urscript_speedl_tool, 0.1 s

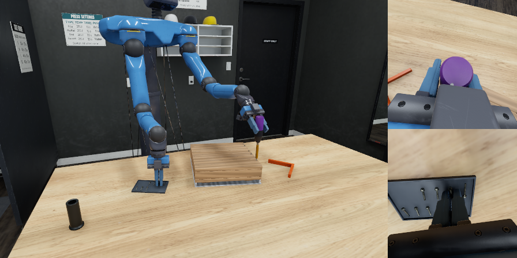R -161 540 919, 1 99 -17, 100 0 6, 7. L 296 307 973, 27 64 -72, -94 1 -35, 41. Base. Camera 1317, 0 30 95, 100 1 0

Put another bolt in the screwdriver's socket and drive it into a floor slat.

speedl(in_tool([0.001, -0.007, 0.000, -0.04, -0.03, 0.00]), a=5) # right
rq_move(243) # right
speedl(in_tool([-0.015, -0.001, 0.011, 0.00, 0.00, 0.00]), a=5) # left
rq_move(171) # left
set_base([0.000, 0.000, 0.00])
